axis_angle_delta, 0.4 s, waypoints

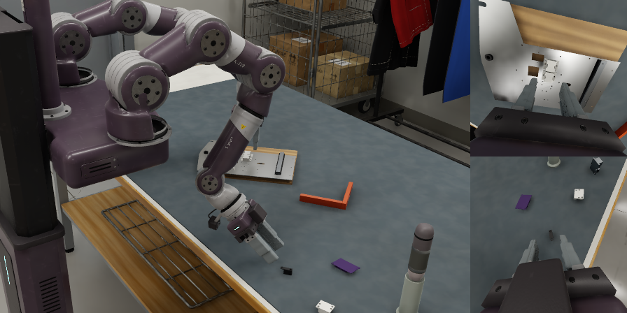R 312 -339 54, 42 -57 -71, -81 -59 0, 45. L 580 122 73, -1 -1 -100, 70 -72 0, 46. Base. Camera -415 -1152 845, 53 72 -45, 81 -59 2

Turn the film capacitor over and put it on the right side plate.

right position: 0.4 -1.1 -1.0; rotation: 0.02 0.11 0.99 0.5; gripper: 4.0
left position: 0.0 0.0 0.0
